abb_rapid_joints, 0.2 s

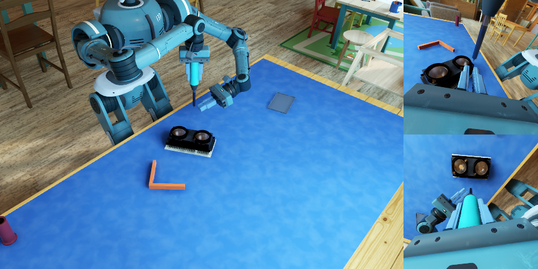R joints 102 14 -82 103 -77 98 -46, 367 14 284, 1 -1 -100, -69 -72 0, 34. L joints 52 46 -74 96 139 -59 89, 381 43 130, -31 -91 -29, -95 32 0, 9. Torso joints 368. Base. Camera 1230 -883 1056, -51 56 -65, 73 68 2
T_ROB_R: MoveAbsJ [101.6,13.5,-82.2,102.5,-77.3,98.2,-45.8], vmax, fine, tool0;
T_ROB_R: g_MoveTo 33.5;
T_ROB_L: MoveAbsJ [52.2,46.0,-73.7,95.8,138.9,-59.3,89.4], vmax, fine, tool0;
T_ROB_L: g_MoveTo 8.8;
Set_torso [367.9];
Set_base [0.0,0.0,0.0];

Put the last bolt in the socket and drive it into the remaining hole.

T_ROB_R: MoveAbsJ [101.9,21.6,-81.9,109.2,-76.0,98.5,-47.1], vmax, fine, tool0;
T_ROB_R: g_MoveTo 0.0;
T_ROB_L: MoveAbsJ [55.8,42.0,-76.7,96.3,133.3,-53.9,96.3], vmax, fine, tool0;
T_ROB_L: g_MoveTo 1.7;
Set_base [0.0,-0.3,0.0];
